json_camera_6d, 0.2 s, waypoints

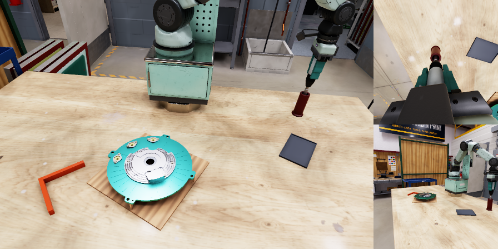R 491 -199 922, -3 78 63, -14 62 -77, 35. Camera 600, 3 -78 -62
{"arm": {"position": [0.491, -0.199, 0.922], "rotation": [0.990, 0.109, -0.092, -0.140, 0.619, -0.773], "gripper": 0.035}}

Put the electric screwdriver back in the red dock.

{"arm": {"position": [0.490, -0.195, 0.925], "rotation": [0.991, 0.110, -0.080, -0.131, 0.613, -0.779], "gripper": 0.000}}
